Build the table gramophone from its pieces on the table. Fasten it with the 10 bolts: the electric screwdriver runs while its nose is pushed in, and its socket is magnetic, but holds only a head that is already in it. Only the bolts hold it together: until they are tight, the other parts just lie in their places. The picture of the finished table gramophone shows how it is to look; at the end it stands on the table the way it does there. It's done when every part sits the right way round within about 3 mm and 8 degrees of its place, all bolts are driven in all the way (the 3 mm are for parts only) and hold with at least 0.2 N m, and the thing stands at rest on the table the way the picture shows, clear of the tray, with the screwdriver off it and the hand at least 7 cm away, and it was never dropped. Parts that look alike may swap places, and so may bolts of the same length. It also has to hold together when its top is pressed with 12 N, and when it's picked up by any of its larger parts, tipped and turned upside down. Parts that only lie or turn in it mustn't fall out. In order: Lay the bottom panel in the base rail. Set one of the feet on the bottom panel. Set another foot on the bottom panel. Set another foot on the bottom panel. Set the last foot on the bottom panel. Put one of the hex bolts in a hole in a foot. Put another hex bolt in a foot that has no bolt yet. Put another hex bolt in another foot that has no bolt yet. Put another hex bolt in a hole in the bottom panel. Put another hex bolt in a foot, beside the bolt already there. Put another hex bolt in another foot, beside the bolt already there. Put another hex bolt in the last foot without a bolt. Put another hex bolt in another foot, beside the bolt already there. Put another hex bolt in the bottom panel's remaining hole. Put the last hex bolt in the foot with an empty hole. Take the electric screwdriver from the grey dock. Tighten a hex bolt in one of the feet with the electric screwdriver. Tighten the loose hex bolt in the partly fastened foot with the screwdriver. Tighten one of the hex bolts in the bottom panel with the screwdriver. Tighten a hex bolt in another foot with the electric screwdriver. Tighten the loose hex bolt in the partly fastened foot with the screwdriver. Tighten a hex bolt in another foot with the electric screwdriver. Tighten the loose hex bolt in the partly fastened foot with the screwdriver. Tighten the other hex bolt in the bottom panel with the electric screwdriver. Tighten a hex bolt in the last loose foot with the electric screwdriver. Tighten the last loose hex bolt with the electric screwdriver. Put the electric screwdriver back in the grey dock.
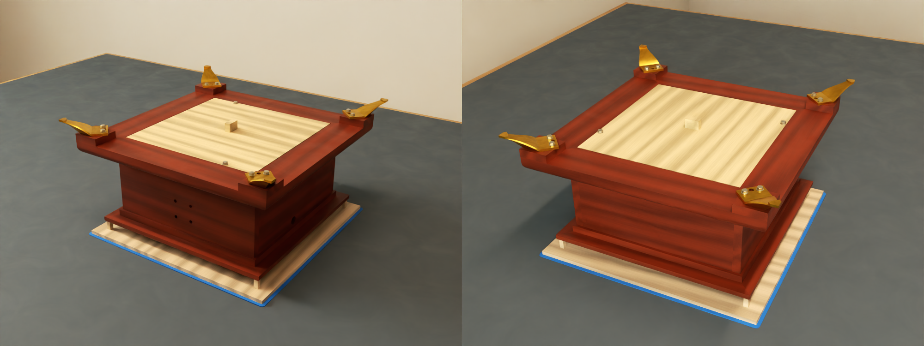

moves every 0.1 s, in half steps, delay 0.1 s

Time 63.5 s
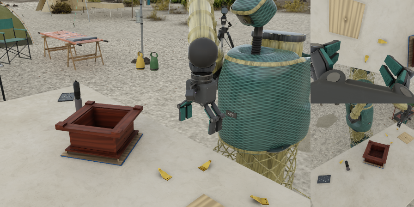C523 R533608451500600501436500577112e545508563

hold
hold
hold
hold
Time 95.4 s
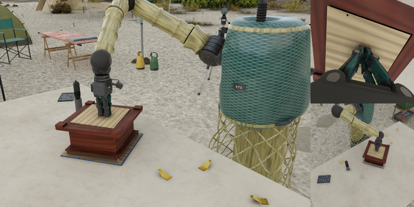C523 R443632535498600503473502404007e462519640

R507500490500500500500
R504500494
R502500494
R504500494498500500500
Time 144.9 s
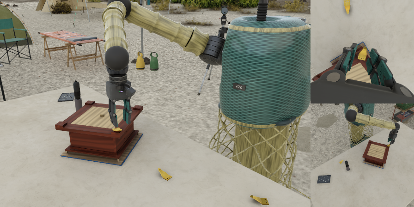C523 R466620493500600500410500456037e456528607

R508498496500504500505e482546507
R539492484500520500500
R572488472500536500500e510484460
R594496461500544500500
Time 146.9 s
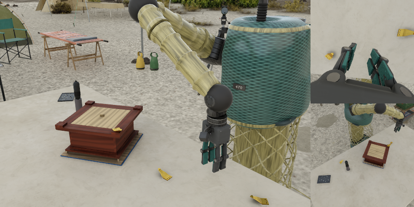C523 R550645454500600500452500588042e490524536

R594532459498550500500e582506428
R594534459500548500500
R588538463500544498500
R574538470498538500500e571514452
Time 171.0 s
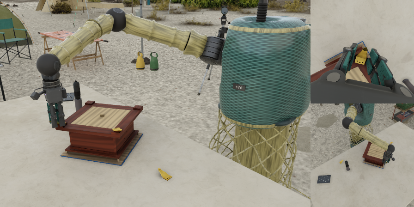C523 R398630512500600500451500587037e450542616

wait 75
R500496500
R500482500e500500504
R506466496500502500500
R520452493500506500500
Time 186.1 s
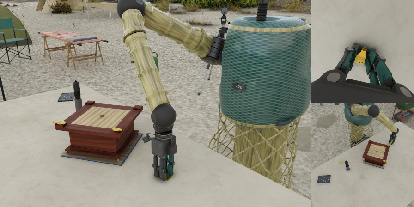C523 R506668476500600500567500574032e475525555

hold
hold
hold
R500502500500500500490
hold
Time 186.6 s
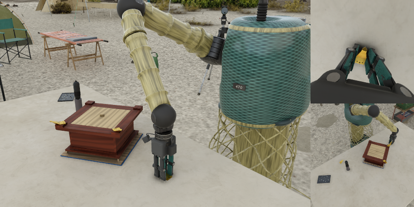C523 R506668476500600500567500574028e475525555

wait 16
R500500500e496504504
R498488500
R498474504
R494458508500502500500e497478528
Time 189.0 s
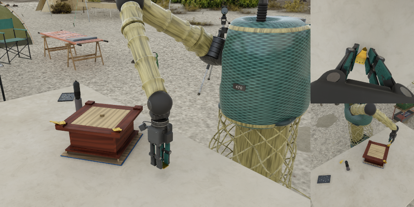C523 R502655480500600499568501573028e473519564

R462424546502504500500
R455420550502504500500e485466591
R455420552502506500500
R453422554e491474598
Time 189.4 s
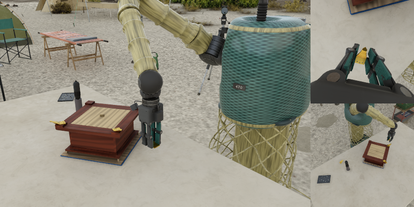C523 R493639490500600499570501571028e471511582

R451424556502504500500
R447434559502506500500e493486600
R443444565502506500500
R438468571502506500500e489504596
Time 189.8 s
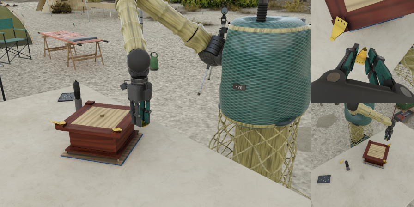C523 R483623503500600499573501568028e469506604

R434490575502508500500
R432502577502508500500e485520587
R430500576502506502500
R428498576502506502500e491528588
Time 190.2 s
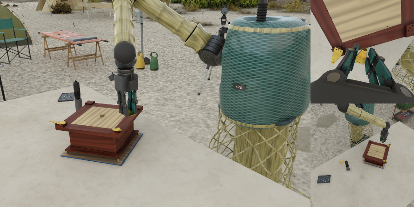C523 R469621519500600499577500564028e467509625

R428498576502508500500
R426498578502508500500e495532586
R426496576502508502500
R428498578502508502500e502536582
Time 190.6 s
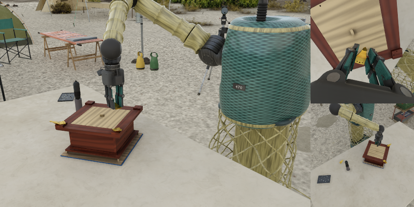C523 R453620536501600499580500560028e466515644

R430500578502506502500
R430502576502506500500e504542574
R430502574502508500500
R430502574502508502500e507542564
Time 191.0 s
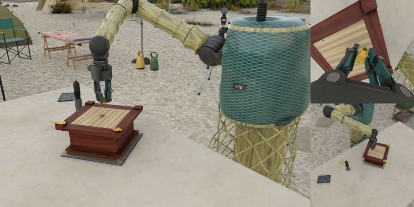C523 R438620553501600499583500556028e467524662

R430500576502508502500
R432500579502506502500e509546561
R434502575502506500500
R442506567502506502500e508542544
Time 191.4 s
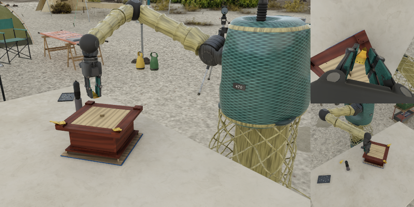C523 R424621570500600499585500552028e469534677

R453512554502506502500
R470520534
R483524517
R494516506
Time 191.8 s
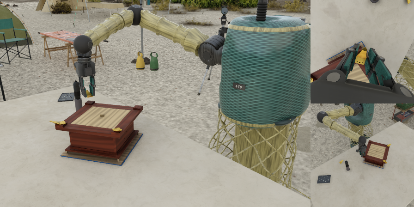C523 R415624580500600499587500549028e470542684

hold
hold
hold
hold
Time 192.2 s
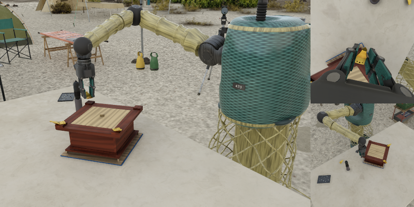C523 R415626580500600500587500549028e470542684

hold
hold
hold
hold
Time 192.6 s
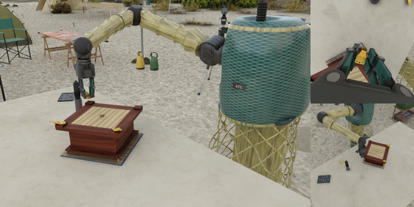C523 R415626581500600500587500549028e470543684

hold
hold
hold
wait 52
R504502494e498502496
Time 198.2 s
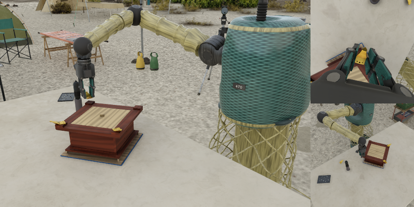C523 R415626580500600500587500549028e470543684

R509508486500502500500
R509514484
R507516486
R504514492
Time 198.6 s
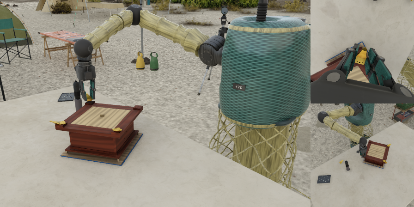C523 R416628578500600500588500548028e469542682

R502510498
R500506500
R500504500e498506500
R502504500
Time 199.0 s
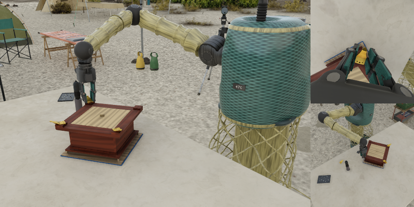C523 R416630577500600500587500548028e469542681

hold
hold
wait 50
R500504500502502500514
R500504500502502500510
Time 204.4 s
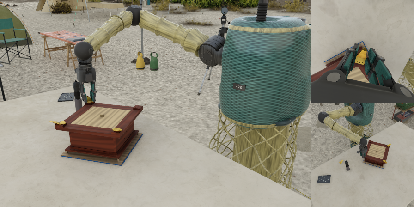C523 R416630577500600500587500548028e469542682

hold
hold
hold
hold
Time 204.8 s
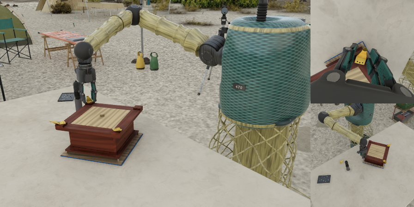C523 R416630577500600500588500548038e469542681

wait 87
R502500500
R502488500
R504474498e504496504
R510456493500498500500
R521450487500496500500
R535452476500496500500e506474494
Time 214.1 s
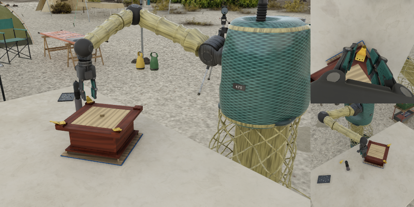C523 R417625577500600500588500548038e469541682

R548460466500494500500
R562466455500490500500e503466478
R573470448500490500500e501462472
R581472444500490500500e502460466
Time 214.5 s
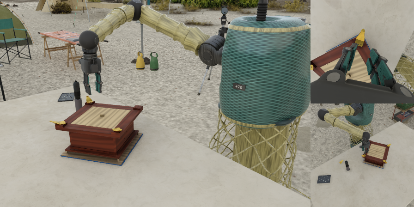C523 R426616570500600500585500553038e471534679

R583472442500488500500e502458462
R583476444500488498500
R579478444500490498500e500458458
R577480444498490498500
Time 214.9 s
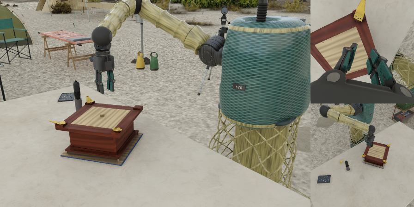C523 R443611558499600501580500559038e471524671

R573482444498490498500e501462452
R567484449498490498500
R556486459498492500500
R542488470498494500500e501482472
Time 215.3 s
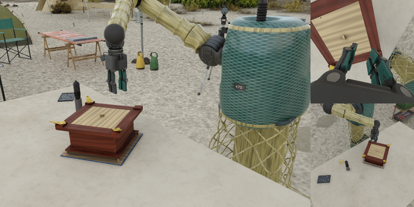C523 R459607546500600500576500565038e471515660

R525490479
R511496489
hold
hold
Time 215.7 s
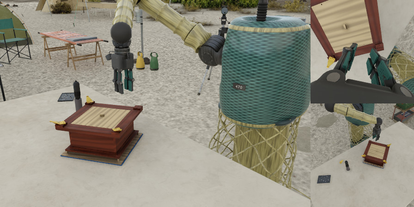C523 R465605541499600500574501567038e472512656

hold
hold
hold
B500500498
R500500506 B500500494
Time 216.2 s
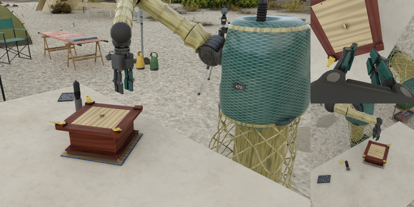C523 R465605541500600500574501567038e472512656

R497500516500502500500 B500500487
R493498528500504500500 B500500479
R492498534500506500500 B500500472
R492498536500506500500e504524540 B500500466
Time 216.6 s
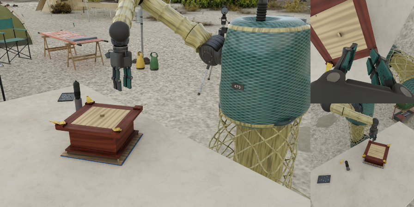C523 R462605553500600500579501562038e475513665

R494500536502506500500 B500500460
R494500536500506500500 B500500453
R496500534500506500500 B500500447
R498498534500506500500 B500500441
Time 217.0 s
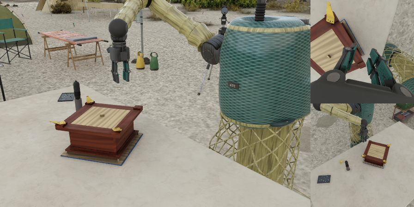C523 R457605582500600499588500547038e487518691

R500498530502506500500 B500500437
R503500528502506500500e511520527 B500500432
R503500524 B500500428
R505498524500504500500 B500500424
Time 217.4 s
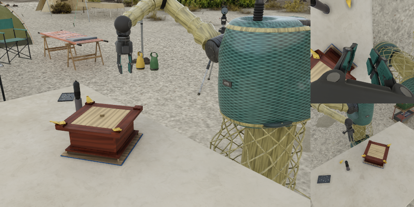C523 R459606622500600500597500525038e512522722

R507498520 B500500421
R507498516502504500500e509520518 B500500419
R505498512e503532518 B500500417
R505500510e501536518 B500500416
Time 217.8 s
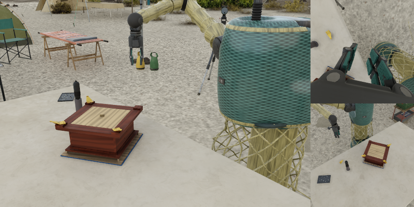C523 R473605665500600500600500499038e549527750

R506500506 B500500415
R504498502500502500500e502520508 B500500415
B500500416
B500500416
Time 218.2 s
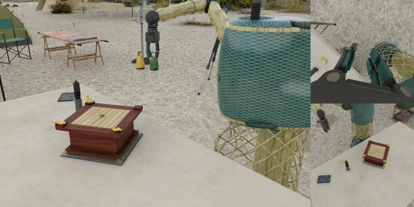C523 R498605703500600499596500473038e592533767

R498498496 B500500418
R494500494502498500500e491474489 B500500422
R491498489 B500500424
R489498487500498500500e485468487 B500500428
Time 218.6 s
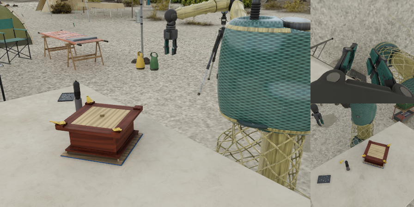C523 R527605731500600500587500451038e635532770

R487500487500496500500 B500500432
R483498487 B500500437
R479498487500496500500 B500500441
R477498487500496500500 B500500447
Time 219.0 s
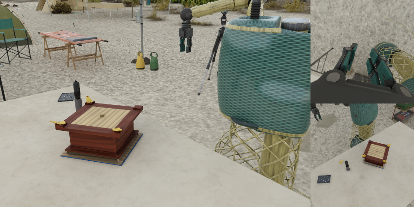C523 R553605746500600500577500436038e667526763

R477500487500496500500 B500500453
R473500487500494500500 B500500459
R469498486500494500500 B500500465
R467500486500494500500 B500500472
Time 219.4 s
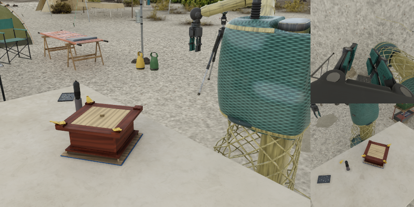C523 R569605752500600500571500429038e685521755

R465500484500494500500 B500500479
R465500484500494500500 B500500486
R465498486500494500500 B500500493
R465498486500494500500 B505500498
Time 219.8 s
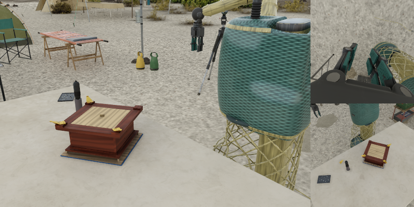C523 R571605753500600500570500428038e687515751

R469500486500494500500 B517500501
R476502493e482496503 B531500501
R484504501500498500500 B543500501
B552500501
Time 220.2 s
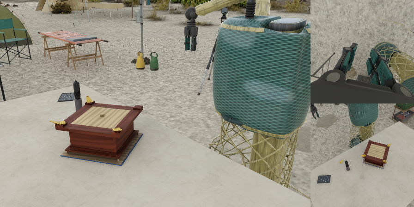C523 R558605756500600500572500431038e675512756

B557500500
B559500500
B556500500
B549500500
